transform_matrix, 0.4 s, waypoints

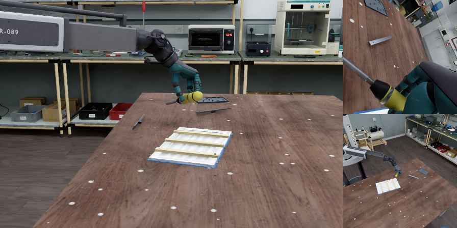R 635 539 876, 19 -24 -95, 76 65 -1, 28, tips 14 22 122, 21 65 123, 4 65 123, -12 65 119, -27 59 108. Base. Camera 695 -774 1165, -9 96 -26, 100 9 0
matrix: -0.618 0.763 0.190 0.635 0.723 0.647 -0.243 0.539 -0.308 -0.013 -0.951 0.876; gripper: 0.028; thumb: 0.014 0.022 0.122; index: 0.021 0.065 0.123; middle: 0.004 0.065 0.123; ring: -0.012 0.065 0.119; little: -0.027 0.059 0.108
base: 0.000 0.000 0.000

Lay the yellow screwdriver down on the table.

matrix: -0.573 0.818 0.045 0.595 0.815 0.575 -0.073 0.630 -0.086 -0.006 -0.996 0.839; gripper: 0.013; thumb: 0.016 0.050 0.113; index: 0.020 0.051 0.120; middle: 0.004 0.056 0.120; ring: -0.012 0.063 0.119
